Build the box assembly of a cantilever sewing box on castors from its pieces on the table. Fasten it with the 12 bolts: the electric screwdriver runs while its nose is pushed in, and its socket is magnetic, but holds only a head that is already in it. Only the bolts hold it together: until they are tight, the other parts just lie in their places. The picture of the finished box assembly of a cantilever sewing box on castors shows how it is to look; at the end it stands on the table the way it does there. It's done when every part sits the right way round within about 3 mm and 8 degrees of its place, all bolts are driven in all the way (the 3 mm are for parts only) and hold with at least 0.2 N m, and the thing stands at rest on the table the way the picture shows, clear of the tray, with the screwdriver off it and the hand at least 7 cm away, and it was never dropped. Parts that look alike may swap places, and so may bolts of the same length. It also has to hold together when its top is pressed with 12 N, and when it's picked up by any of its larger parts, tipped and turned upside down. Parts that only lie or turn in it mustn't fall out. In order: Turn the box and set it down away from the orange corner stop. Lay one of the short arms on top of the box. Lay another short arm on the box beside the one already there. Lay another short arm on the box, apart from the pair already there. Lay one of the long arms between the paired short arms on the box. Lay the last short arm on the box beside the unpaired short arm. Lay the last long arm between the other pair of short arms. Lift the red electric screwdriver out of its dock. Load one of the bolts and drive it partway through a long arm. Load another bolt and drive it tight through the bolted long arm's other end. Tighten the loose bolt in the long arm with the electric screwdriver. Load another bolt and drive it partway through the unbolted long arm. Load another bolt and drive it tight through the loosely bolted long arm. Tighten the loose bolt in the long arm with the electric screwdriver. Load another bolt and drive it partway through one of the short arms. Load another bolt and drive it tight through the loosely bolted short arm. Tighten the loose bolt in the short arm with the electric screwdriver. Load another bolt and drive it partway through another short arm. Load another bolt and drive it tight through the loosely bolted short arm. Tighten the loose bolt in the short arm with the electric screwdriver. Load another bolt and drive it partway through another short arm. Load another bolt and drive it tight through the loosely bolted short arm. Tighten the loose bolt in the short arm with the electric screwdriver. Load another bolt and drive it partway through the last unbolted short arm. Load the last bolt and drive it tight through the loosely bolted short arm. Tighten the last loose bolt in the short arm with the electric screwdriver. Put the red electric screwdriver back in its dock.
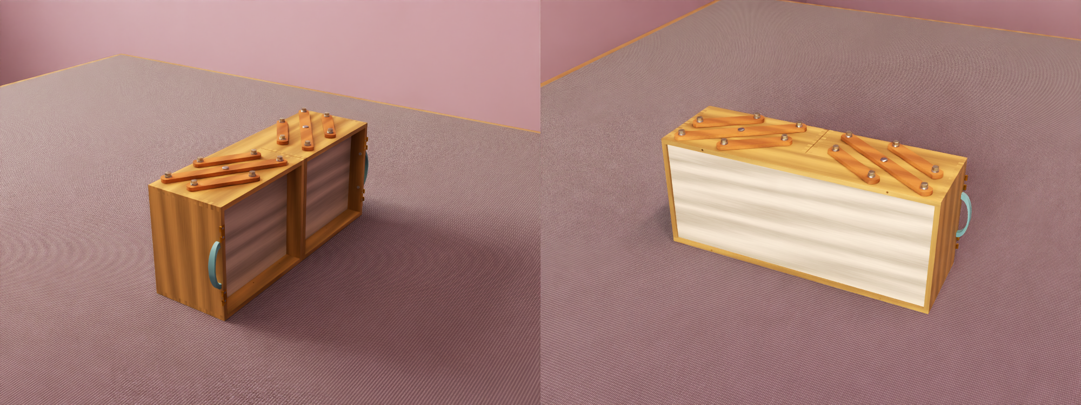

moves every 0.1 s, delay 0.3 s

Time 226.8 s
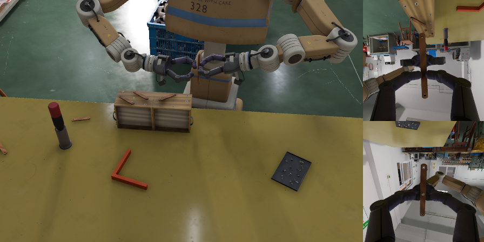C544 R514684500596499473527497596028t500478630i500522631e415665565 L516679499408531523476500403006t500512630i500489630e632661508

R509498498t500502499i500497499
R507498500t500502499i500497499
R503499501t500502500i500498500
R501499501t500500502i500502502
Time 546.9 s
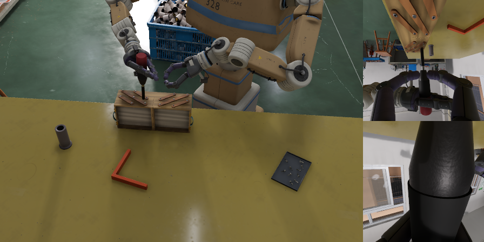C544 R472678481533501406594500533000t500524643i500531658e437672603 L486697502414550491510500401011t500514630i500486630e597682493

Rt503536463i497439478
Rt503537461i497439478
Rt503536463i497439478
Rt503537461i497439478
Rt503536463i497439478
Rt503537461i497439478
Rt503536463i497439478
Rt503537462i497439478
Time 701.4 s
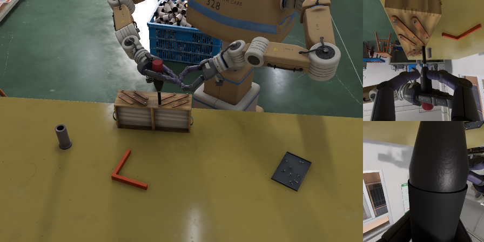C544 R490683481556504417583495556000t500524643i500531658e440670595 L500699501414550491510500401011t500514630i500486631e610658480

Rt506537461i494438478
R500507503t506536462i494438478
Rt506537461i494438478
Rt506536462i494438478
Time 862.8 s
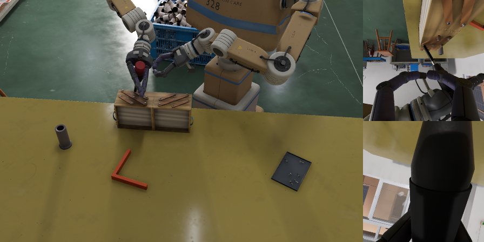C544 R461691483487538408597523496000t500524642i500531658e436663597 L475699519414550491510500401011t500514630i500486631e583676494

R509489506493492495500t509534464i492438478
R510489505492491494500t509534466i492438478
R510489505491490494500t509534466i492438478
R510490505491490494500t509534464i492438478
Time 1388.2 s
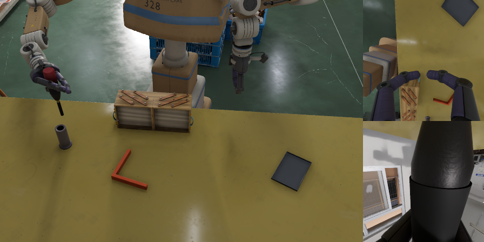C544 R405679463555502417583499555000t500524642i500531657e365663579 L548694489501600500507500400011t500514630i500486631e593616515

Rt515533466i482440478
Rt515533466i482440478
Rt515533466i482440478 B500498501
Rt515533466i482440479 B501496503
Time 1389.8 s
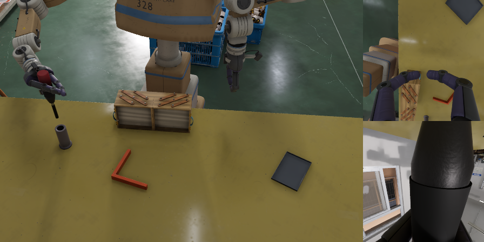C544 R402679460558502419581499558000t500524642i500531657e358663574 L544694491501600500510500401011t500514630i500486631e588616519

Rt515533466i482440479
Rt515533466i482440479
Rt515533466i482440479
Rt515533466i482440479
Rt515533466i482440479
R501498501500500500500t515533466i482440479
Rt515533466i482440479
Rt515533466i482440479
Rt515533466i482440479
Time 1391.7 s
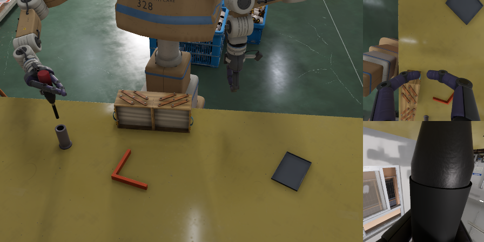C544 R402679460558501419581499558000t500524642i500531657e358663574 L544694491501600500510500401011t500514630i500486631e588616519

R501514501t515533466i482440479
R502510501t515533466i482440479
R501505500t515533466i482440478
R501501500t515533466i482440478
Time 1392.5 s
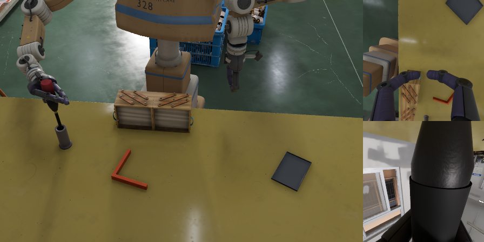C544 R402688460558501419581499558000t500524642i500531657e361668573 L544694491501600500510500401011t500514630i500486631e588616519

Rt515533466i482440479
Rt515533466i482440479
Rt515533466i482440479
Rt515533466i482440479
Rt515533466i482440479
Rt515533466i482440479
Rt515533466i482440479
Rt515533466i482440478
Rt515533466i482440478
Rt515533466i482440478
Rt515533466i482440479
Rt515533466i482440479
Rt515533466i482440479
Rt515533466i482440479
Rt515533466i482440479
Rt515533466i482440479
Rt515533466i482440479
Rt515533466i482440479
Rt515533466i482440479
Rt515533466i482440478
Rt515533466i482440478
Rt515533466i482440478
Rt515533466i482440479
Rt515533466i482440479
Rt515533466i482440479
Rt515533466i482440479
Rt515533466i482440479
Rt515533466i482440479
Rt515533466i482440479
Rt515533466i482440479
Rt515533466i482440479
Rt515533466i482440478
Rt515533466i482440478
Rt515533466i482440478
Rt515533466i482440479
Rt515533466i482440479
Rt515533466i482441479
Rt515533466i482440479
Rt515533466i482440479
Rt515533466i482440479
Rt515533466i482440479
Rt515533466i482440479
Rt515533466i482440479
Rt515533466i482440479
Rt515533466i482440479
Rt515533466i482440479
Rt515533466i482440479
Rt515533466i482440479
Rt515533466i482440479
Rt515533466i482440479
Rt515533466i482440478
Rt515533466i482440478
Rt515533466i482440478
Rt515533466i482440479
Rt515533466i482440479
Rt515533466i482441479
Rt515533466i482440479
Rt515533466i482440479
Rt515533466i482440479
Rt515533466i482440479
Rt515533466i482440479
Rt515533466i482440479
Rt515533466i482440479
Rt515533466i482440479
R500500502t515533466i482440479
R500504502500500501500t515533466i482440479
R500510501t515533466i482440479
R500515500t515533466i482440479
R500520500t515533466i482440478
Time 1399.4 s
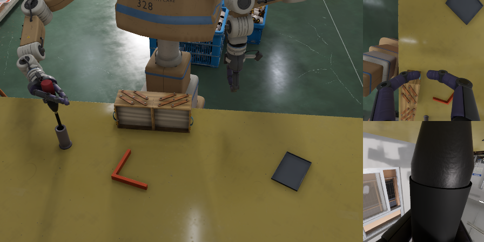C544 R402689460558501419581499558000t500524642i500531657e361668573 L544694491500600500510500401011t500514630i500486631e588616519

R501524501t515533466i482440478
R501525502t515533466i482440478
R500524503t515533466i482440479
R500521502t515533466i482441479
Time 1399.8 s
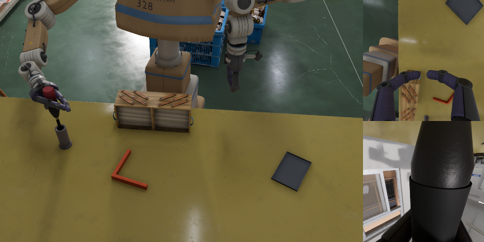C544 R402697459559501419581499559000t500524642i500531657e364672572 L544694491500600500510500401011t500514630i500486631e588616519

R501517501t515533466i482441479
R501512501t515533466i482441479
R501509501t515533466i482441479
R501507501t515533466i482441479
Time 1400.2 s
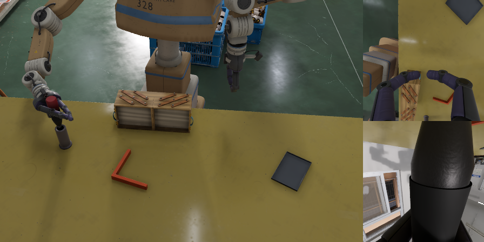C544 R402707460559501419581499559000t500524642i500531657e369678570 L544694491501600500510500401011t500514630i500486631e588616519

R500505501t515533466i482441479
R500503501t515533466i482441479
Rt515533466i482441479
R501499501t515533466i482441479
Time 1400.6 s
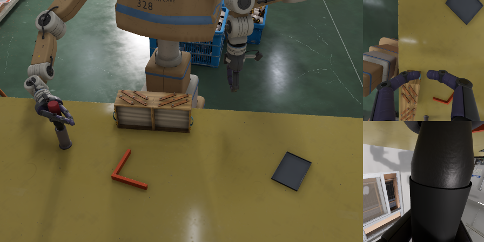C544 R402711460559501419581499559000t500524642i500531657e373681569 L544694491500600500510500401011t500514630i500486631e588616519

Rt515533466i482441479
Rt515533466i482441479
Rt515533466i482441479
Rt515533466i482441479
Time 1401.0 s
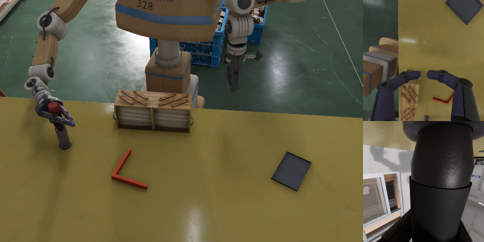C544 R402712460558501419581499558000t500524642i500531657e374681568 L544694491500600500510500401011t500514630i500486631e588616519

Rt515533466i482441479
Rt515533466i482441479
Rt515533466i482441479
Rt515533466i482441479
Rt515533466i482441479
Rt515533466i482441479
Rt515533466i482441479
Rt515533466i482441479
Rt515533466i482441479
Rt500510493i500486499
Rt500491505i500497500
Rt500459514i500517498
Rt500428511i500534492
Rt500413498i500541489
hold
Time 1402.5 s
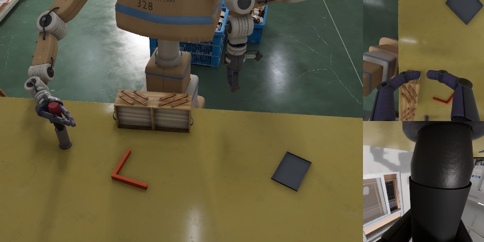C544 R402712460558501419581499558000t500522643i500533657e374681568 L544694491500600500510500401011t500514630i500486631e588616519

hold
Rt500489495
hold
hold
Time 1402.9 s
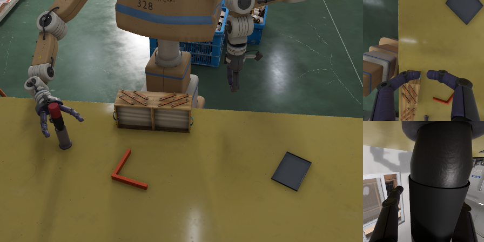C544 R402712460558501419581499558115t500436651i500568649e374681568 L544694491500600500510500401011t500514630i500486631e588616519

hold
hold
hold
hold
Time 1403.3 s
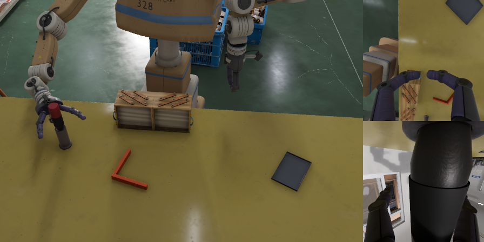C544 R402712460558502419581499558126t500426646i500574646e374681568 L544694491500600500510500401011t500514630i500486631e588616519

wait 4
R500498502
R498498505
R496498509
R491498516
R487498522
R483499527
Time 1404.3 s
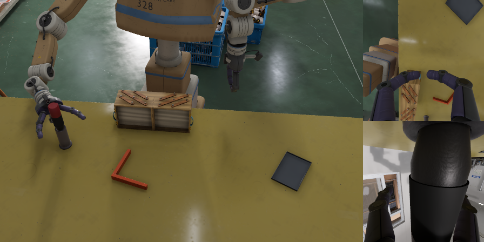C544 R402712460558502419581499558126t500425646i500574646e373681569 L545694491500600500510500401011t500514630i500486631e588616519

R481499530
R479498532
R479496531
R481492529
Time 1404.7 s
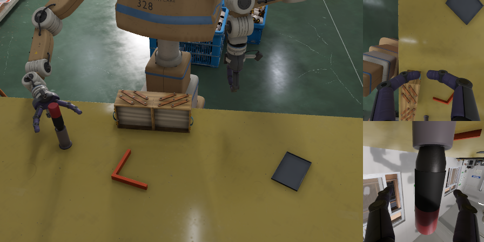C544 R397713468558502419581499558126t500425646i500574646e366680576 L544694491500600500510500401011t500514630i500486631e588616519

R485487524499499500500
R490478518
R493469512
R497460506
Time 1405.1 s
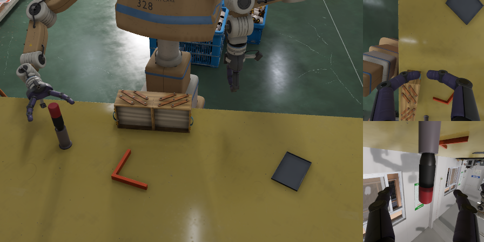C544 R388711480558502419582499558126t500425646i500574646e358678587 L544694491500600500510500401011t500514630i500486631e588616519

R500456503e487474507
R501455501
R501455500
R501459500
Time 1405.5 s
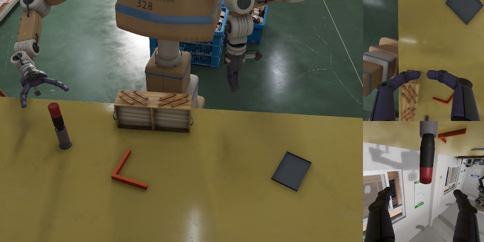C544 R384700485558501419581500558126t500425646i500574646e352670594 L544694491501600500510500401011t500514630i500486631e588616519

R501464501
R501473501
R501482501
R501491501
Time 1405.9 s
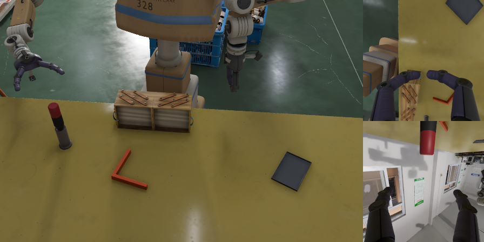C544 R384682485558501419581500558126t500425646i500574646e348660598 L544694491501600500510500401011t500514630i500486631e588616519

hold
hold
hold
hold
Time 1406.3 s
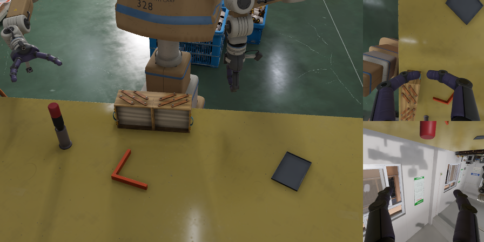C544 R384675485558501419581500558126t500425646i500574646e347657599 L544694491501600500510500401011t500514630i500486631e588616519

hold
hold
hold
hold
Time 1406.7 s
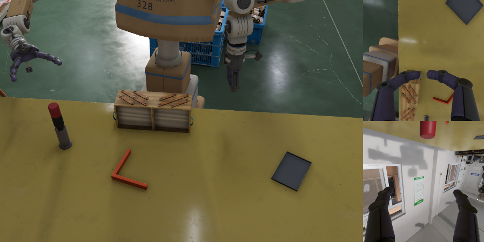C544 R384675485559501419581500559126t500425646i500574646e347657599 L544694491501600500510500401011t500514630i500486631e588616519

hold
hold
hold
hold
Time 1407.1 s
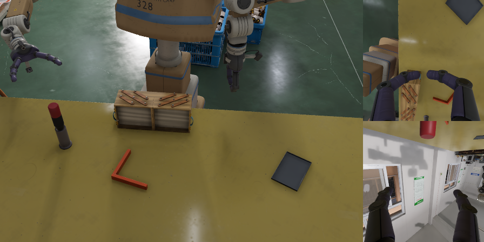C544 R384675485559501419581500559126t500425646i500574646e347657599 L544694491501600500510500401011t500514630i500486631e588616519

done
